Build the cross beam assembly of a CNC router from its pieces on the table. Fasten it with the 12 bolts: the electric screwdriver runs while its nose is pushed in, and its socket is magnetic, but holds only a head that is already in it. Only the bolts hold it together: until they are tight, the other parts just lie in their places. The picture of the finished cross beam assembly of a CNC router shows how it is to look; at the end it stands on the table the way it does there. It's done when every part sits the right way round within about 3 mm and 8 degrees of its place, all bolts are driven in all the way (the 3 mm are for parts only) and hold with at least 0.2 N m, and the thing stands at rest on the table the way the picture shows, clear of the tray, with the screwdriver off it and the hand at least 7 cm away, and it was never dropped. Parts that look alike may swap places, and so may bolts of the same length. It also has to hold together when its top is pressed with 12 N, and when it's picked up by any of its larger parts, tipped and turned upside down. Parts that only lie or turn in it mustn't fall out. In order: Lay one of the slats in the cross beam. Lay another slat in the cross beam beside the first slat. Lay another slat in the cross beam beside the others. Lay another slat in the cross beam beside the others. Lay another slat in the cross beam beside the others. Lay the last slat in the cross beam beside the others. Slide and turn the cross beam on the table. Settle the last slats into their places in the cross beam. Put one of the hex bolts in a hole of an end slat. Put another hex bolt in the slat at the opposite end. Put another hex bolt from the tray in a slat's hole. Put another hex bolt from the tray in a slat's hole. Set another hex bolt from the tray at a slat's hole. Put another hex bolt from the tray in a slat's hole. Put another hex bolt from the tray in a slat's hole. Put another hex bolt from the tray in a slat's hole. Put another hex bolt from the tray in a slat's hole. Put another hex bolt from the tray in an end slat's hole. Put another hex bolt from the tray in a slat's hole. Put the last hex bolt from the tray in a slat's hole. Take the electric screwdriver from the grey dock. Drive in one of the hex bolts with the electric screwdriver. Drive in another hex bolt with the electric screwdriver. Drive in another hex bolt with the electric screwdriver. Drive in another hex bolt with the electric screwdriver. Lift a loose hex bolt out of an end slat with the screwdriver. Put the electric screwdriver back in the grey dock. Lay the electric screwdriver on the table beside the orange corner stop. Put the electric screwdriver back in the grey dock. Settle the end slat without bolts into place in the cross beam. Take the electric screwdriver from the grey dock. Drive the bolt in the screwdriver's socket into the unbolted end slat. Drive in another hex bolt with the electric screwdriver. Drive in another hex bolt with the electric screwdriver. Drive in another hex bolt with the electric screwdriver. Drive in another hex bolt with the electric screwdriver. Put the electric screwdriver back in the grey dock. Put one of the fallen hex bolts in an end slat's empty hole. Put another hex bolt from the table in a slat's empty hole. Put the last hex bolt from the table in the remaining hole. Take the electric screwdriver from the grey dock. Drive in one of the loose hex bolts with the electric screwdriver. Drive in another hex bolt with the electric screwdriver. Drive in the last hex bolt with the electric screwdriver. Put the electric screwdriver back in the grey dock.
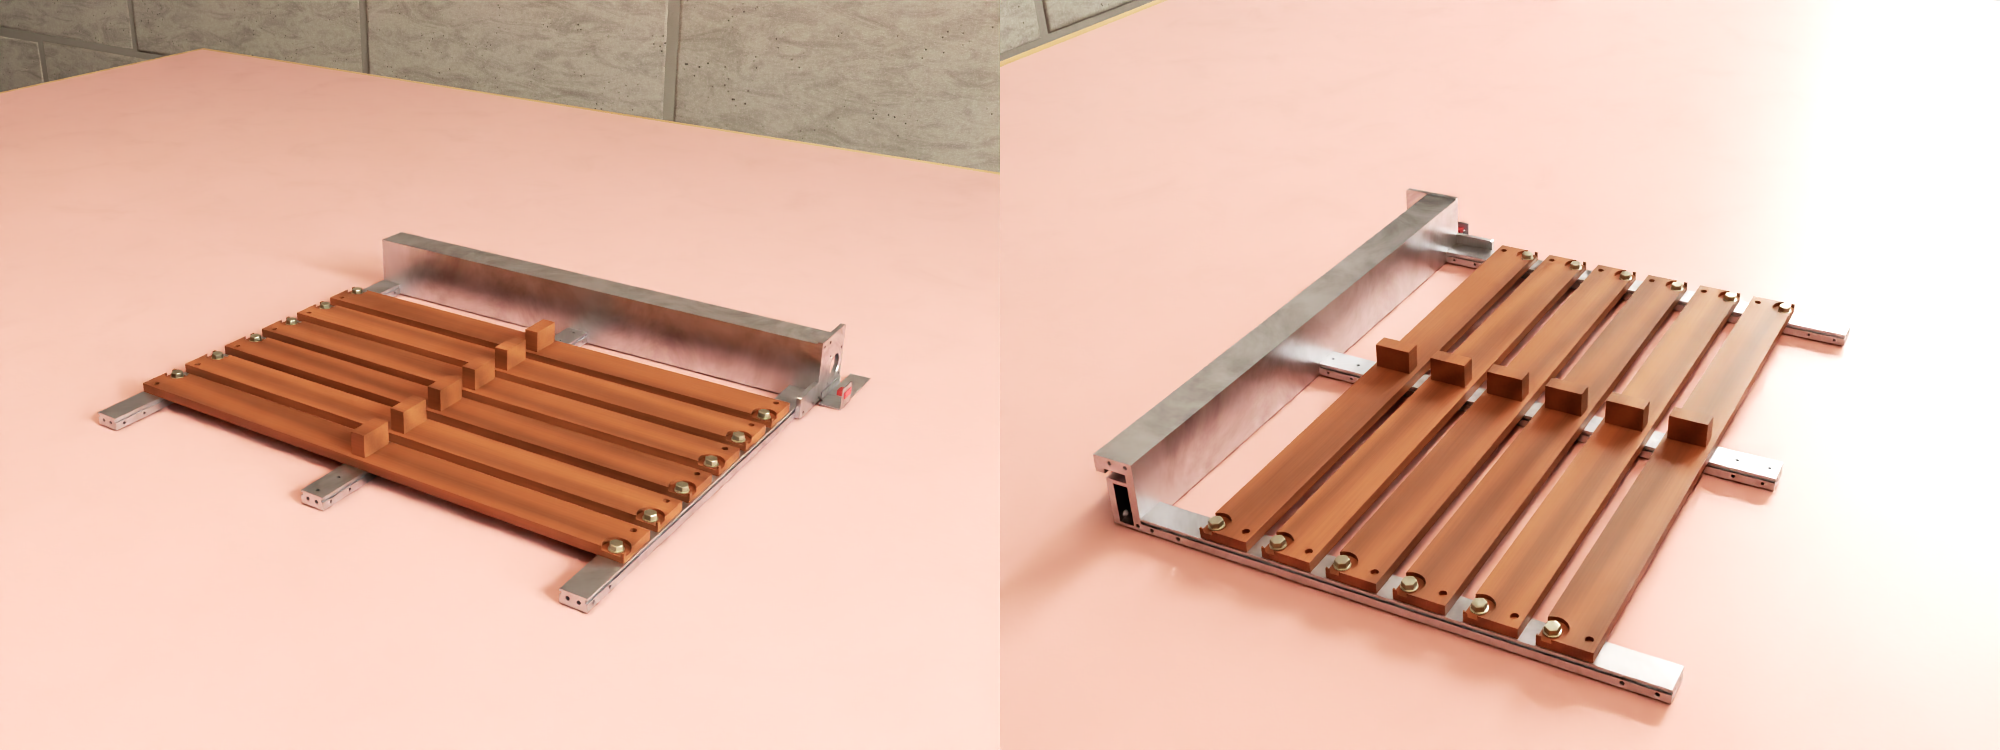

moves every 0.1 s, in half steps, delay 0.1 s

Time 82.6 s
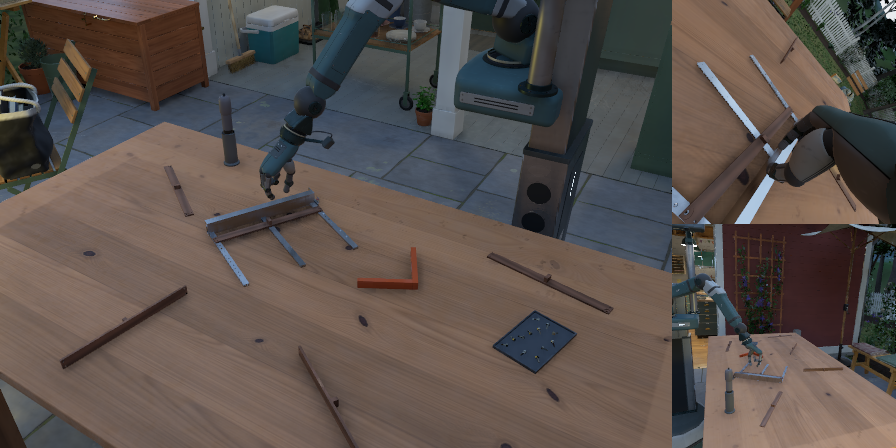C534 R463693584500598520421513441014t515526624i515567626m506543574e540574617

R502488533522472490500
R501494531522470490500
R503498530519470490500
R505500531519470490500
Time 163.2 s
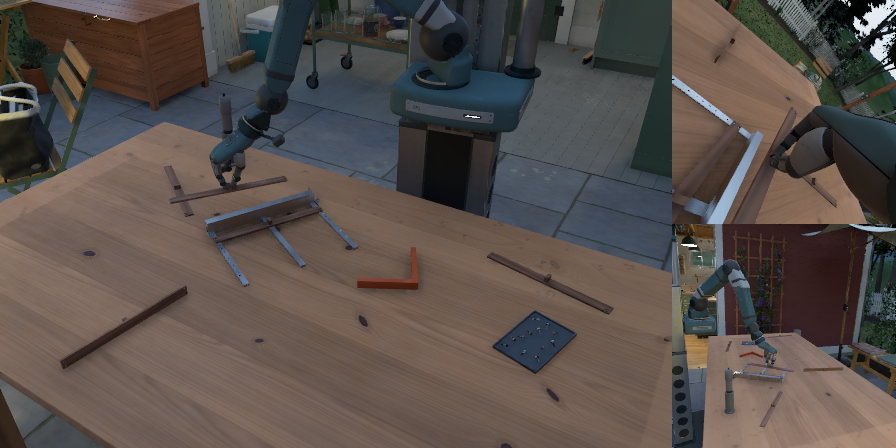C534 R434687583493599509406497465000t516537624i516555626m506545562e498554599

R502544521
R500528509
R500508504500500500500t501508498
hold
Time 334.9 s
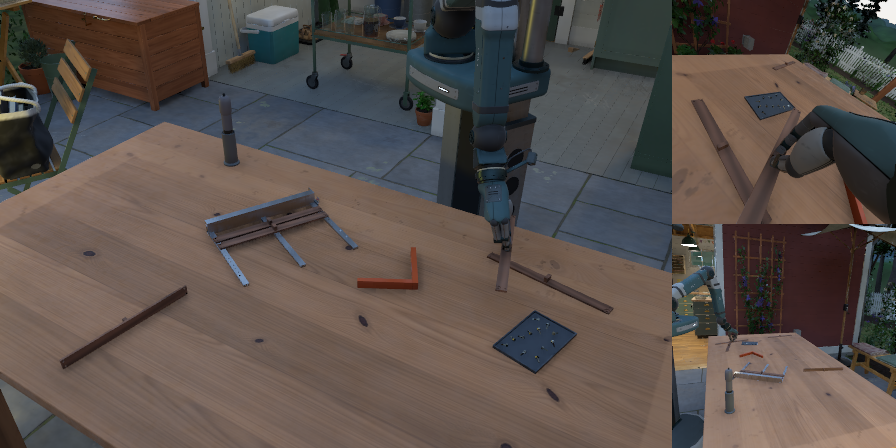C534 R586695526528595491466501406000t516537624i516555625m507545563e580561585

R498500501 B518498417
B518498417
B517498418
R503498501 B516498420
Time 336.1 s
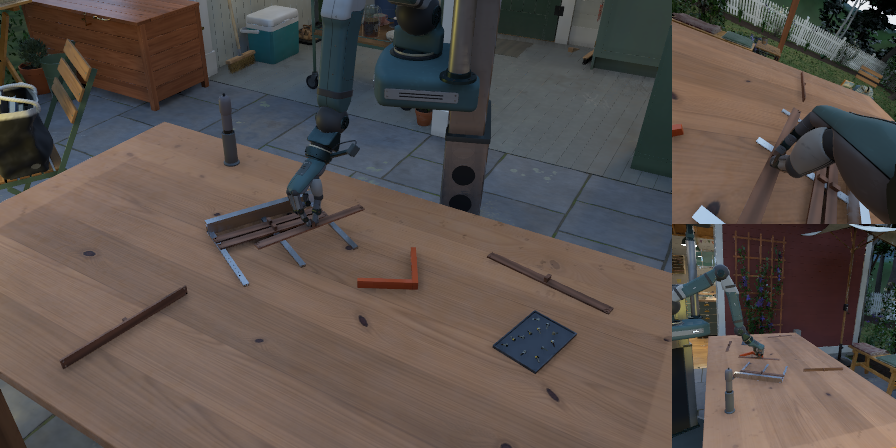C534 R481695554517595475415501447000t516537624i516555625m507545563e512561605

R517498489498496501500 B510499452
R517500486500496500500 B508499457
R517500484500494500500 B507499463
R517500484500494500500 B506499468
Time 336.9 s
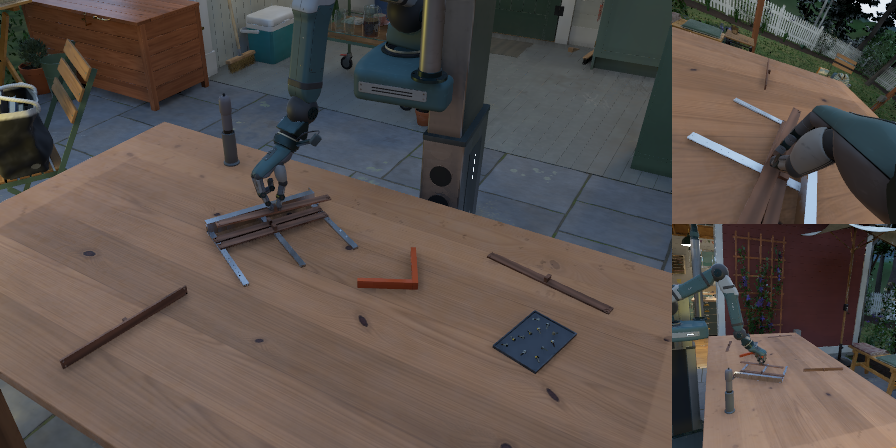C534 R461695570513595473409501459000t516538624i516555625m507545563e498561617

R519500481500494500500
R515498485
R510500490500498500500
R508500493500498500500
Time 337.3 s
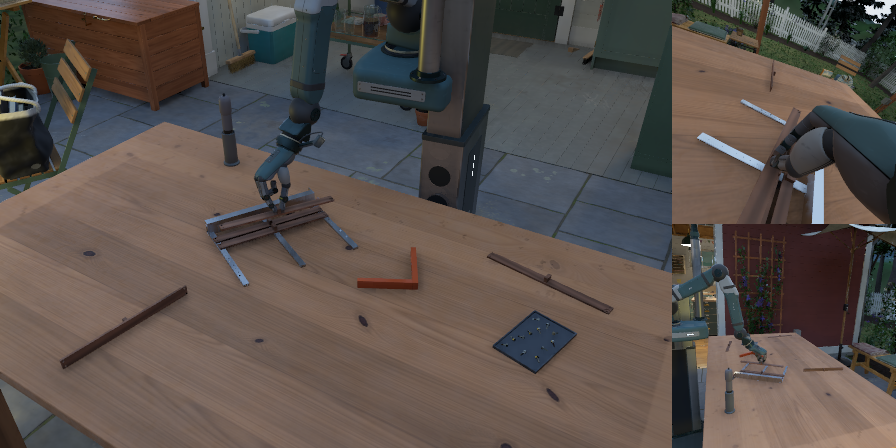C534 R464695567514595473410501457000t516538624i516555625m507545563e499561616

hold
hold
R502498499i501492497
hold
hold
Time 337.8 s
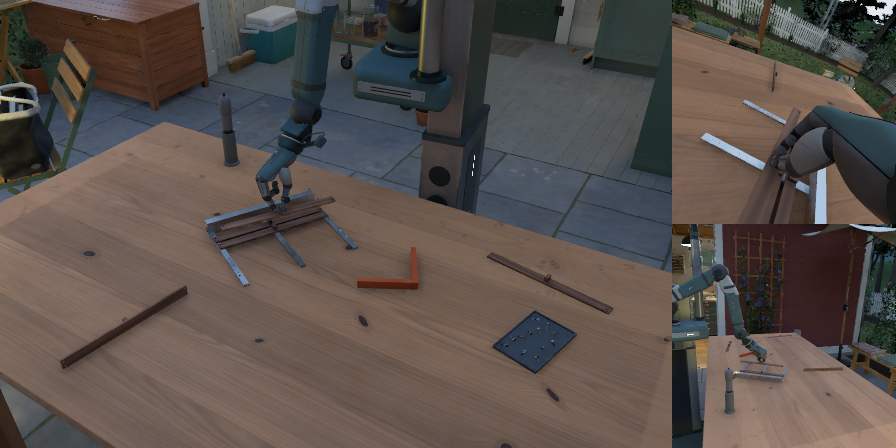C534 R465694566514595473410501456000t516537624i516555625m507545563e500561616

R500500500
B500500500
R504500495500498500500
R514500479500494500500
R522504465500492500500
R527512462500490500500
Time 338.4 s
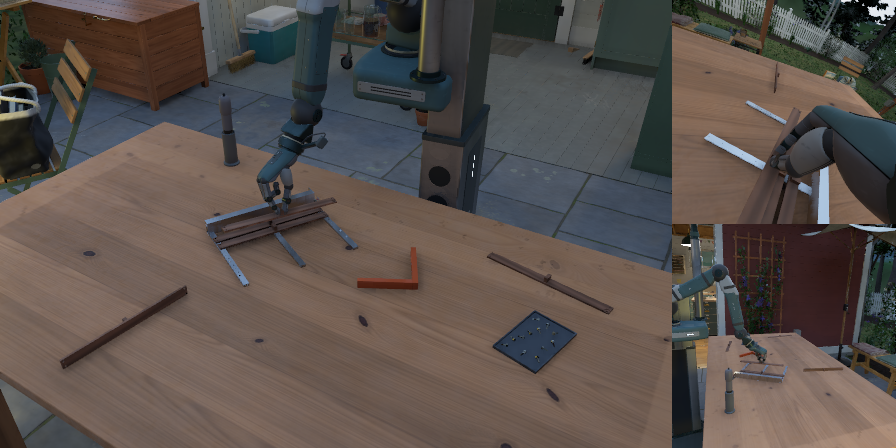C534 R466695564514595474411501455000t516537624i516555625m507545563e500561615

R526518468500492500500
R516524483
R508524493500498500500
hold
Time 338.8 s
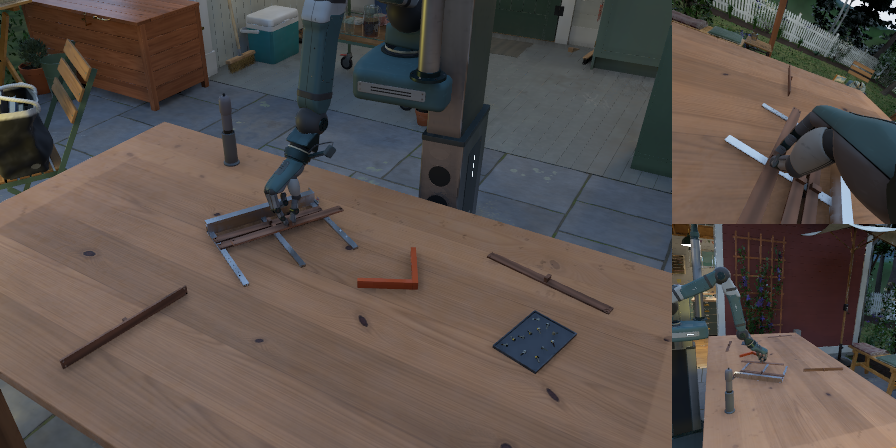C534 R471699558516595475414501450000t516537624i516555625m507545563e502566610

hold
hold
hold
hold
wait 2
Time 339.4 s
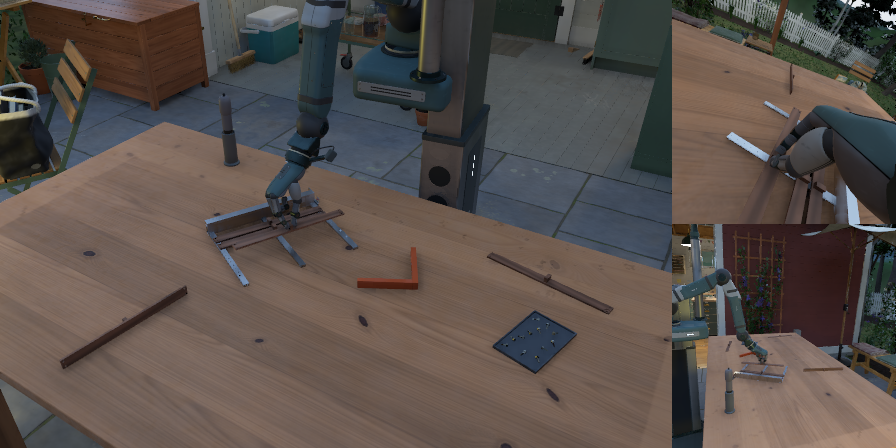C534 R471700558516595475414501449000t516537624i516555625m507545563e502566610

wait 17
Rt502508498
hold
hold
hold
Rt501508498
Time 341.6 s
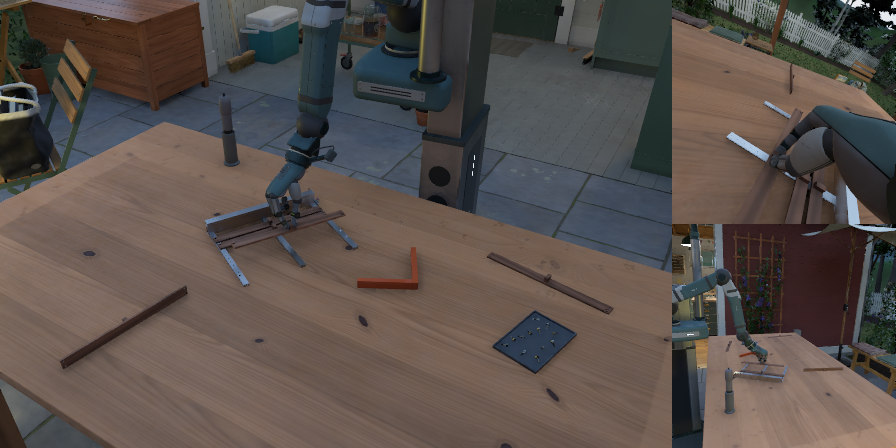C534 R471700558516595475414501449000t516537625i516555625m507545563e502566610

hold
hold
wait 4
R496502502
R485506510504502498500t500508497
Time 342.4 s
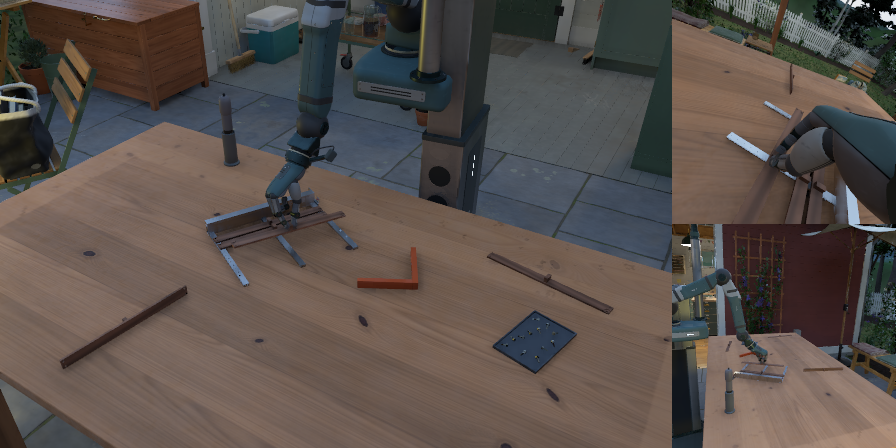C534 R471700558516595475414501449000t516537625i516555625m507545563e502566610

R475510518506504499500
R468514522506504499500
R469518519504506500500
R480520513
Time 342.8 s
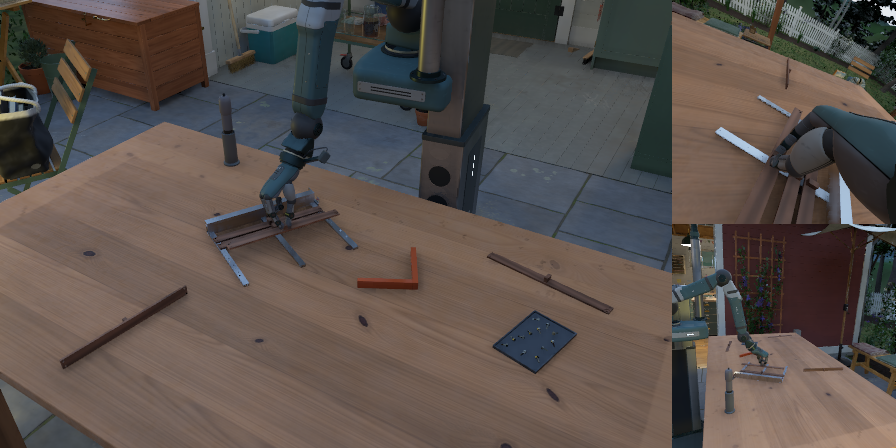C534 R466703562516596478412504452000t516537624i516555625m507545563e498569611

R490520507
R496512505
hold
hold
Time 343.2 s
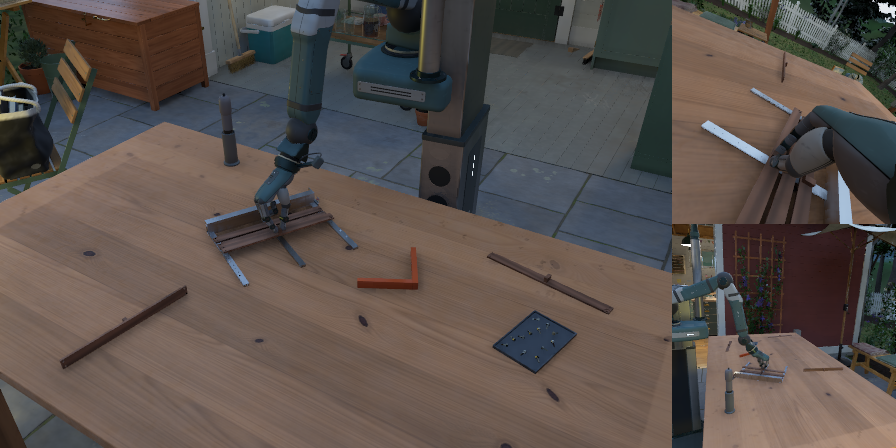C534 R464706563516596478412504453000t516537624i516555625m507545563e497571611

Rt501508498
hold
hold
hold
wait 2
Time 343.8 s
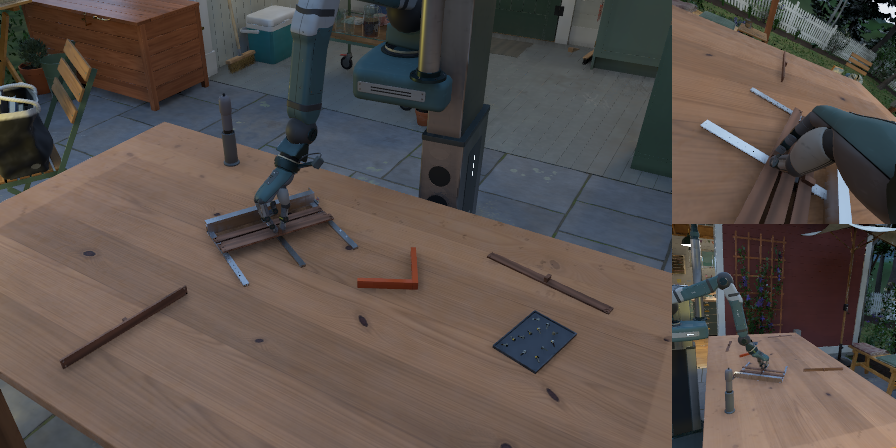C534 R464706563516596478412504453000t516537625i516555625m507545563e496571611

hold
Ri501493498
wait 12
R501502502
R501506502502500499500
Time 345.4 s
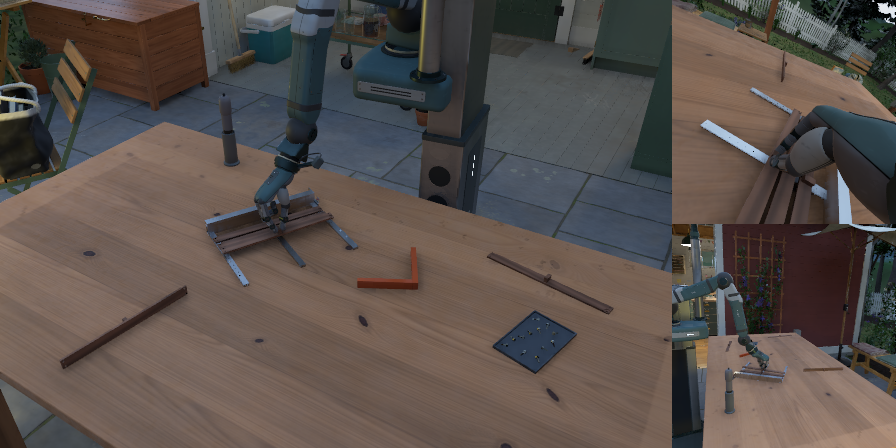C534 R464706563516596478412504453000t516538625i516555626m507545563e496571611

R501508502
R501506502
R500504500
hold
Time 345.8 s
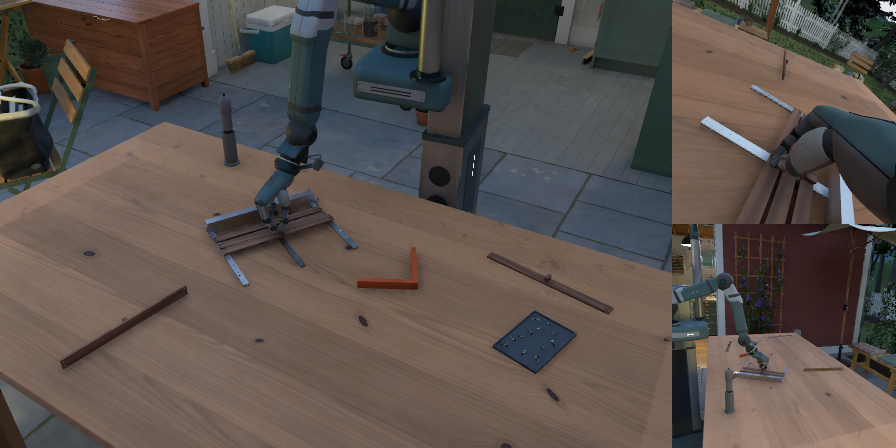C534 R464708563516596479412505453000t516538625i516555626m507545563e496572611

R500502500
hold
hold
Ri501492497
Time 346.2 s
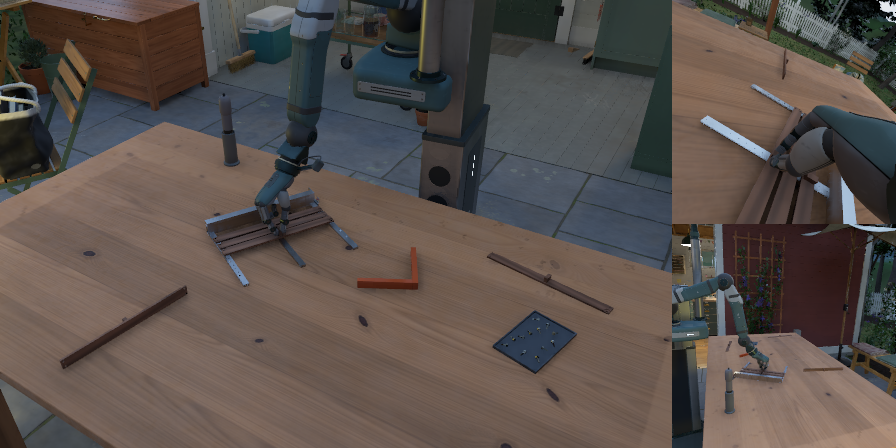C534 R464708563516596479412505453000t516538625i516555625m507545563e496573610

R499500503
R499502503499500503500
R501504502497500504500
hold
R501502502498500501500
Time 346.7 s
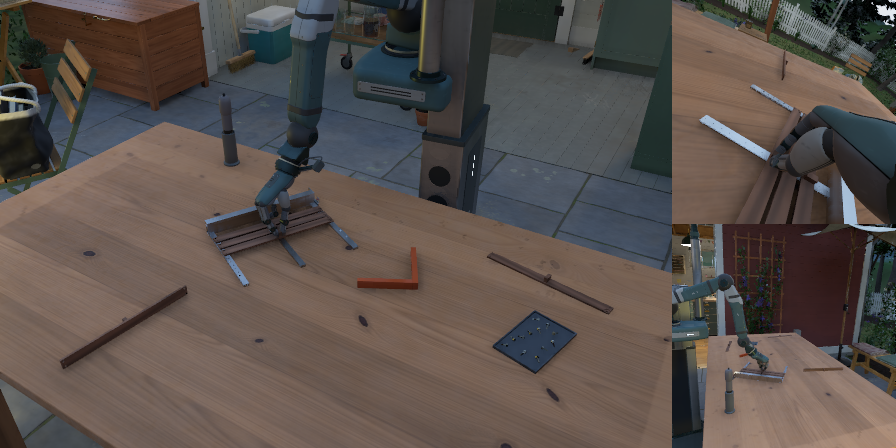C534 R464709564515596478412503453000t516538625i516555625m507545563e496573610

hold
hold
hold
hold
hold
hold
hold
hold
hold
R500500500
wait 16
Rt500507498i501493498
Rt500503499i500497499
Rt500499500i500501500
Rt500497500i500502500
Rt500496500i499504500
Rt500489500i499512500m500500502
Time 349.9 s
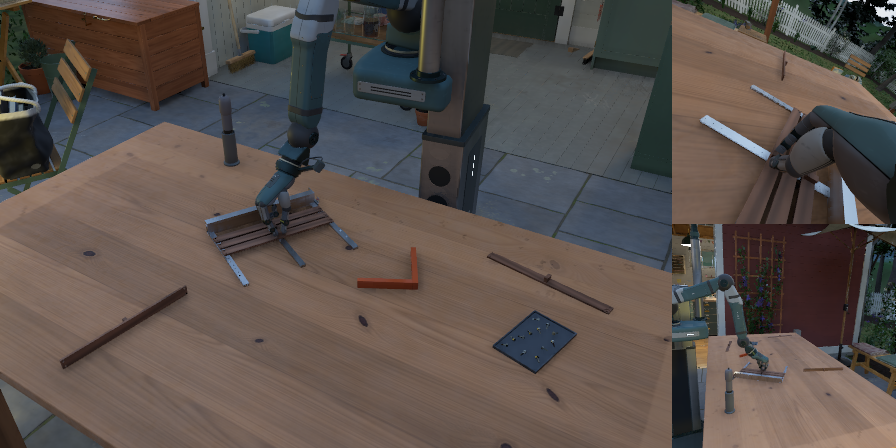C534 R464709564515596477412502453000t516536625i516556626m507545563e496574610

Rt500488499i499512499m500500504
Ri499512499m500499504
Rt499498500m499499507
Ri500500501m499500506
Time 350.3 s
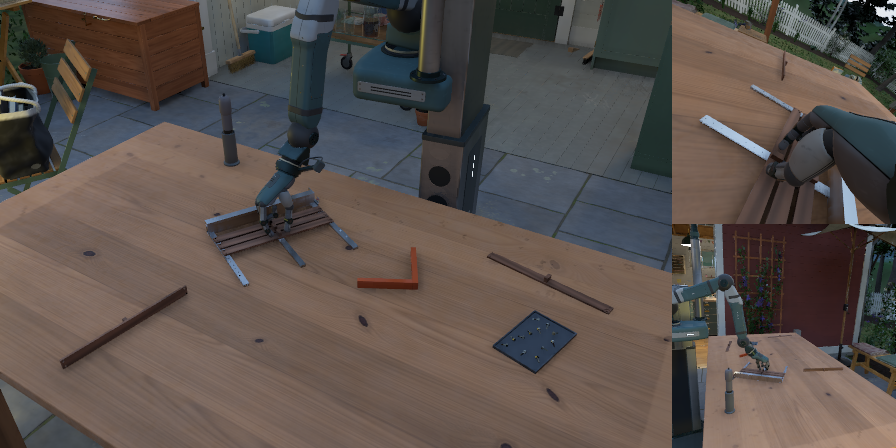C534 R464709564515596477412502453018t516524624i515570624m507544567e496574610

Ri500497501m500500506
Ri500496501m500500502
Rt500501500m500500502
Ri500498500
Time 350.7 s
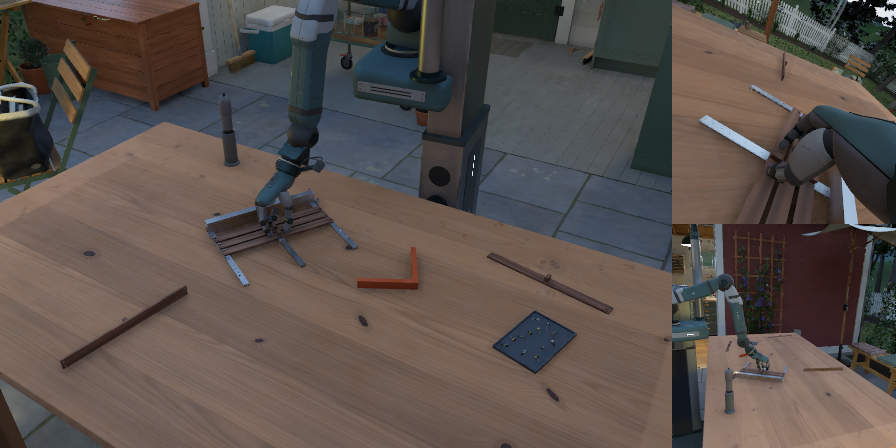C534 R464709564514596477412502453015t515526625i515568626m506544574e496574610

Rm500500501
R500494500i500498500
R500486500
R504480507
R509476518i500501500
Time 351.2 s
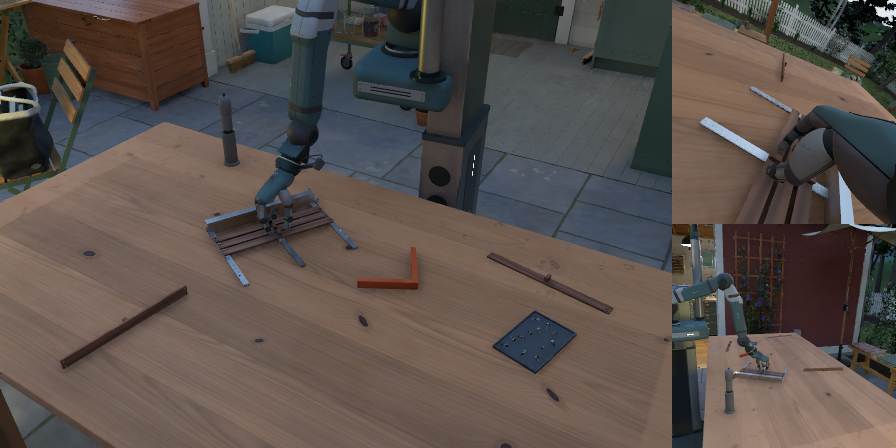C534 R464707564515596477412502453014t515526625i515566626m506544574e496572611

R516480525500500500500
R520488533500502500500
R519496531
R514496522
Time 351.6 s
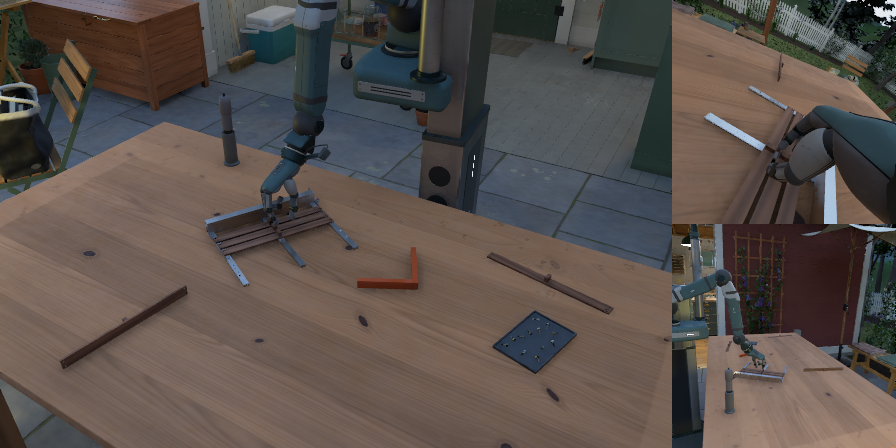C534 R467703570514596477411502454014t515526625i515567626m506544574e497567613

R508496511
hold
hold
hold
hold
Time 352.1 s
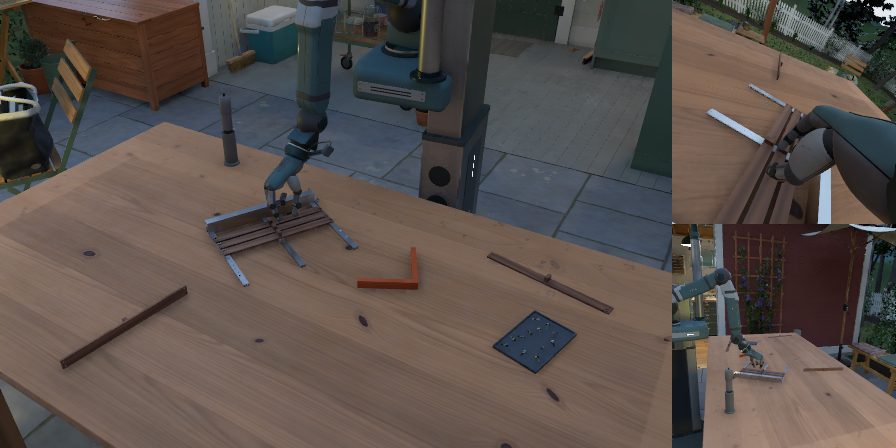C534 R469703572514596477411502454014t515526625i515567626m506544574e497566614

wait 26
R500498500502498499500
R501486497510490501500
R500472496516480505500
R498466496521474505500
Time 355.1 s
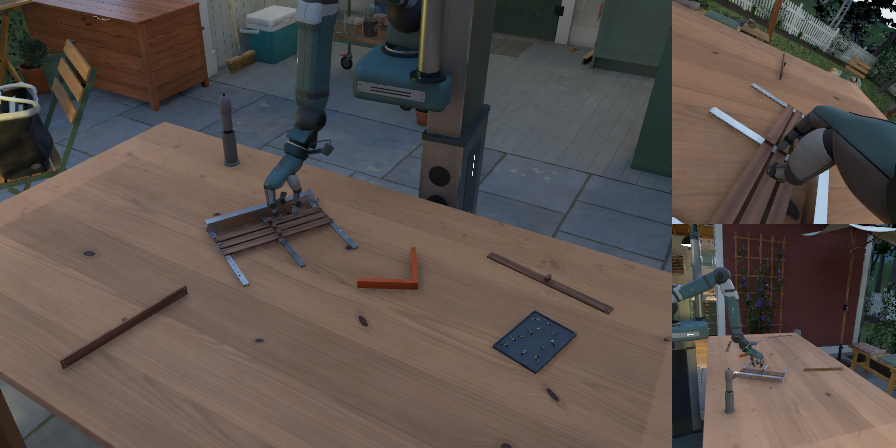C534 R469701572514597483414504449014t515526625i515567626m506544574e498565614

R496468500522472504500
R492472502524470503500
R490476503524470503500
R488482504522472502500
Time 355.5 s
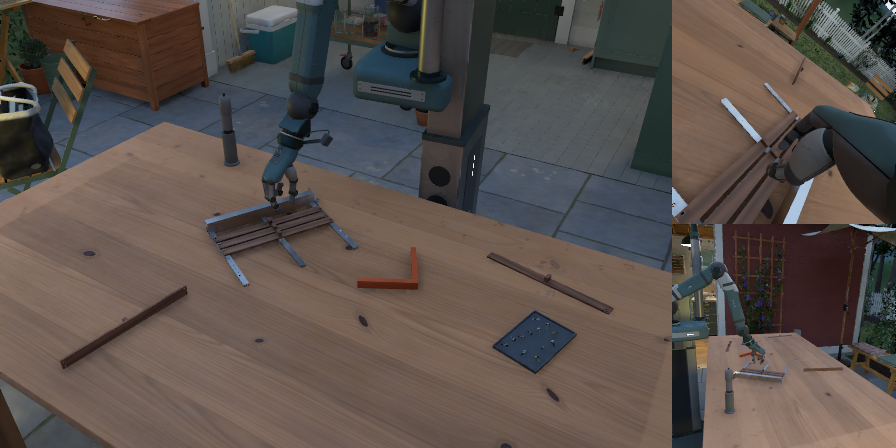C534 R467695573513599503426511433014t515526625i515567626m506544574e501558617

R487488505522472502500
R486492508522470502500
R489494508521470500500
R489498508521470500500
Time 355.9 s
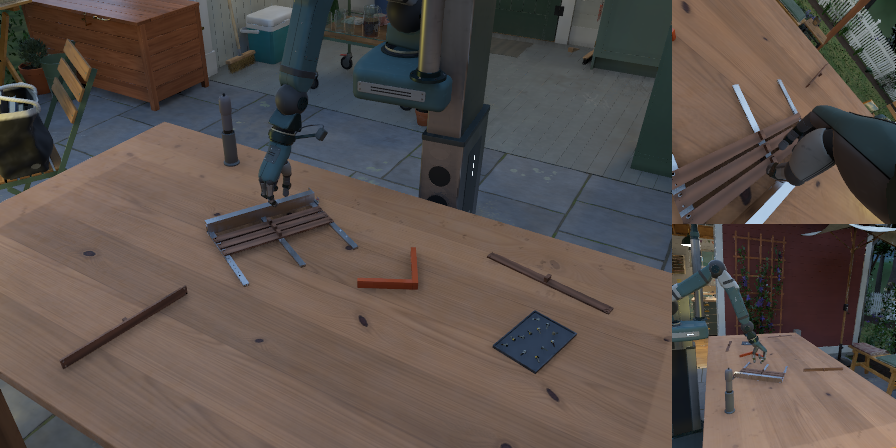C534 R464692575508597521443522421014t515526625i515567626m506544574e501556619

R489500508520468499500
R489502508520468499500
R489502508517470498500
R489500508517470498500
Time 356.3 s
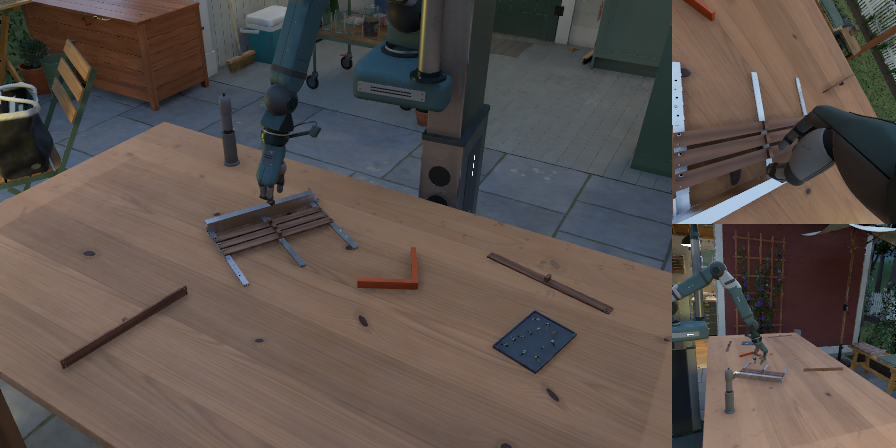C534 R462692577502593537463535414014t515526625i515567626m506544574e500558618

R489500506516468496500
R490500507516466496500
R490500510516468496500
R491500512515468494500
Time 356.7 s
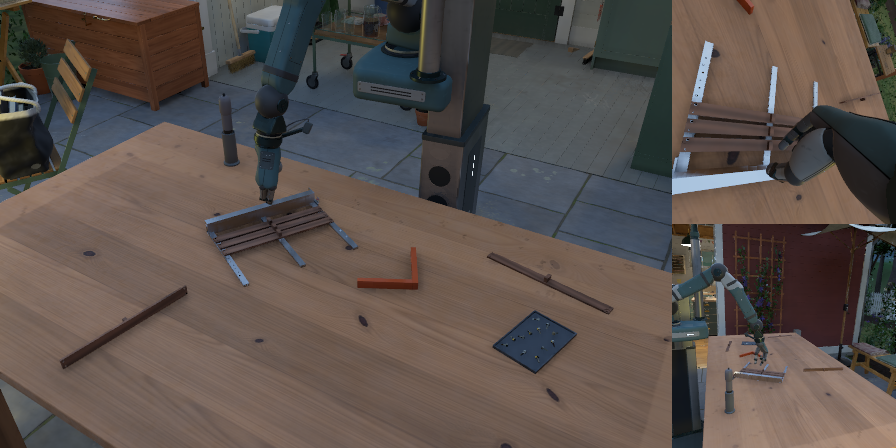C534 R459692580493587549488548413014t515526625i515567626m506544574e498561617

R490500510514468492500
R491502509514466492500
R492502511512466493500
R491500512511468492500
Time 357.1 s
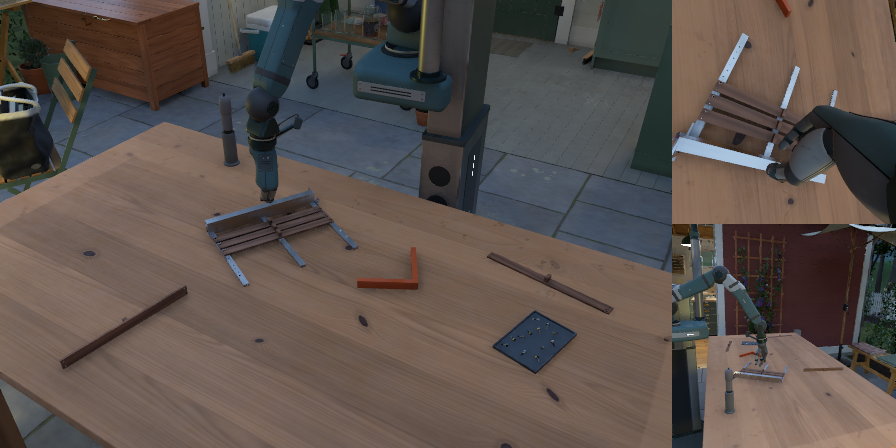C534 R457692582485583554510556418014t515526625i515567626m506544574e497563616

R491500512513468491500
R491502512512466489500
R491500512510466490500
R491500512509468488500
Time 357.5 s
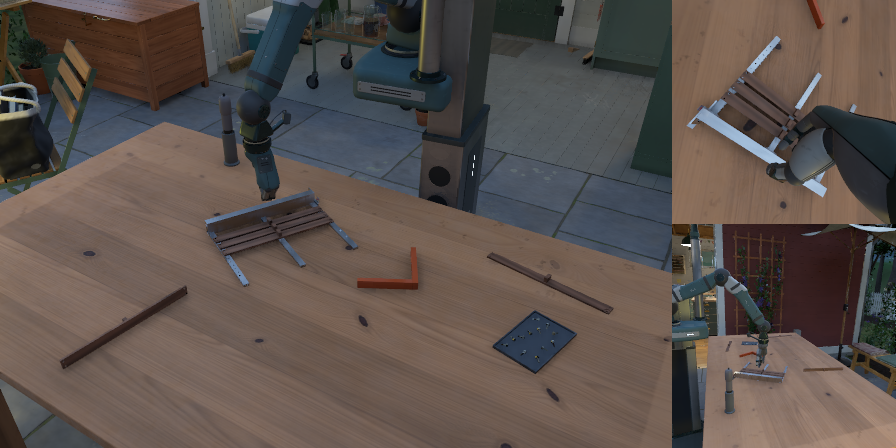C534 R454692584477579556534561428014t515526625i515567626m506544574e495566616

R491500512509468488500
R491500514507468487500
R492498515507468487500
R491498514506468486500
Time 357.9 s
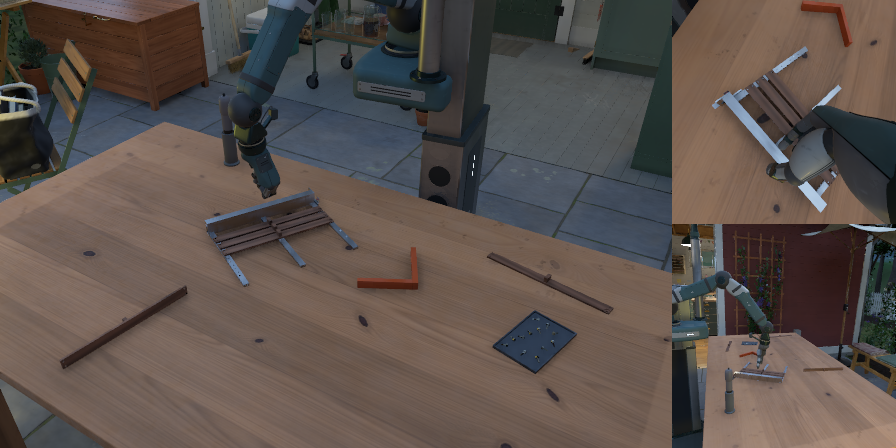C534 R452692587470578555555561443014t515526625i515567626m506544574e493570615

R491500514507468483500
R491500514507468483500
R491498512504468482500
R490498515502468483500
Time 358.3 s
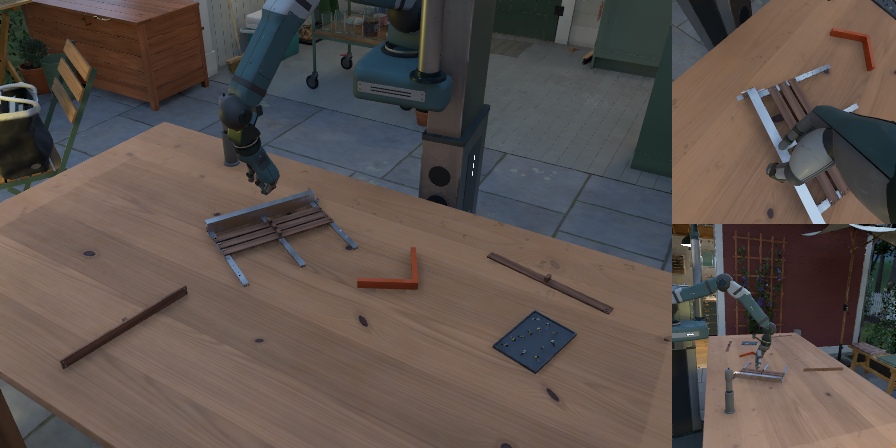C534 R450692590467580550575555462014t515526625i515567626m506544574e491573615

R491500516501470481500
R490500515503470480500
R488500516500470479500
R486500517500470479500
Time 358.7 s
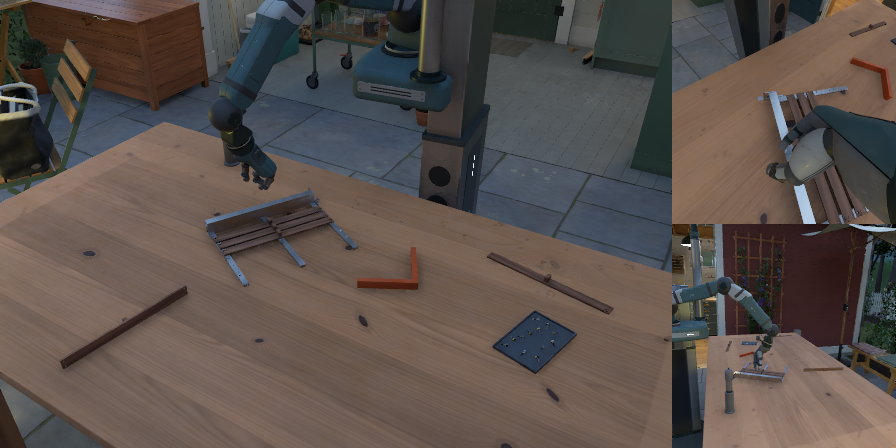C534 R447692594468585542590541485014t515526625i515567626m506544574e487578616

R487498518499472478500
R487498518498472476500
R485500519497474477500
R485500519494474476500
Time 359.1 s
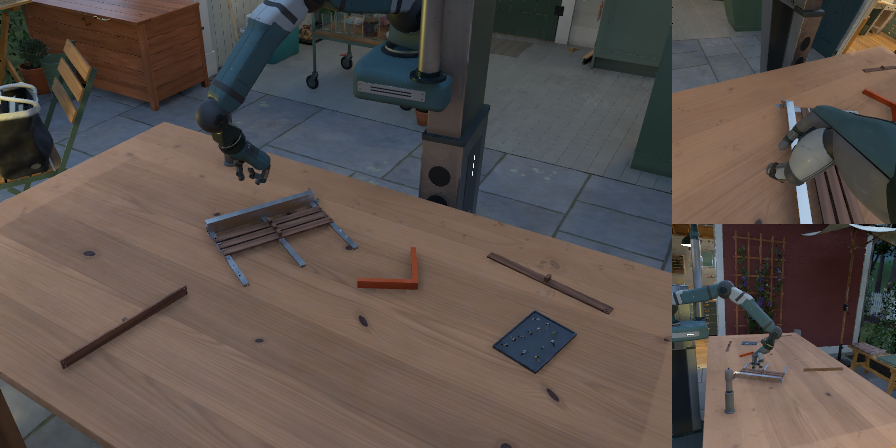C534 R444692598474590536596527502014t515526625i515567626m506544574e484582618

R484498520494474476500
R482498526493476474500
R481500528493478474500
R474504537493488479500
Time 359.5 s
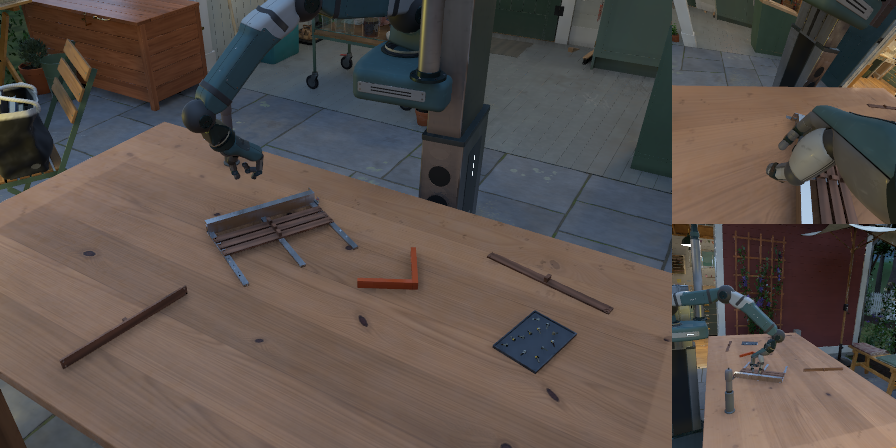C534 R440692603488596526597506522014t515526625i515567626m506544574e479590622

R473512542495496487500
R482526535496502493500
R493534520
R498524505
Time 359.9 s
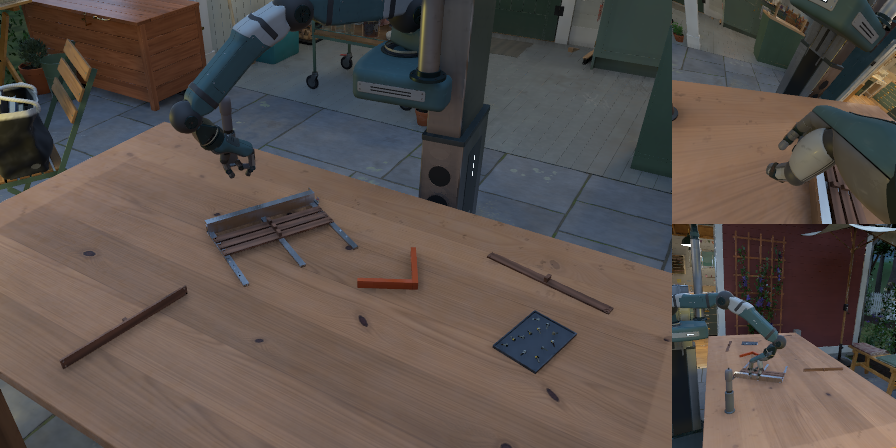C534 R436697611495597523597500522014t515526625i515567626m506544574e475596626

R500508500
hold
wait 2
B500500501
R501500497 B500500505
